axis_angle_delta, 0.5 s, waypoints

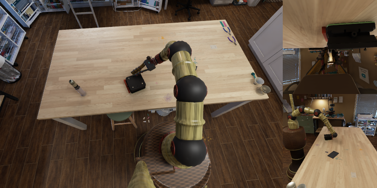R 639 189 86, -28 89 -37, -95 -30 0, 13. Base. Camera 42 186 980, 41 -4 -91, -9 -100 0

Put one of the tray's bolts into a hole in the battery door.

position: -0.1 0.2 -0.2
